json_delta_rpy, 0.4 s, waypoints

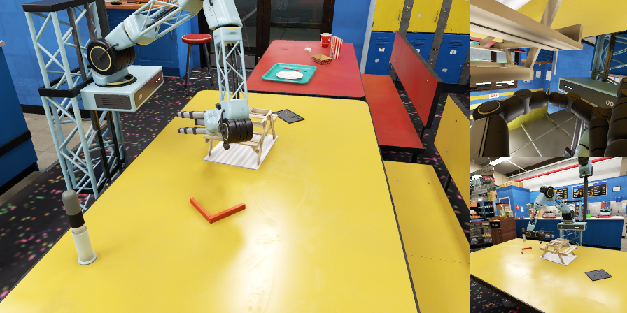R 443 -62 180, -51 83 -20, -84 -53 -5, 0, tips 0 -13 158, 30 117 164, 0 10 160, -30 111 167. Base. Camera 729 -1325 729, -13 86 -49, 99 14 -1

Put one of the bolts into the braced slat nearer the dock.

{"arm": {"position": {"x": -1.8, "y": -1.8, "z": -48.6}, "rotation": {"roll": 0.0, "pitch": 0.0, "yaw": 0.2}, "thumb": {"thumb_x": 0.0, "thumb_y": 2.0, "thumb_z": -1.1}, "index": {"index_x": 0.0, "index_y": 0.4, "index_z": -0.7}, "middle": {"middle_x": 0.0, "middle_y": -2.8, "middle_z": -1.2}, "ring": {"ring_x": 0.0, "ring_y": 0.2, "ring_z": 0.1}}}
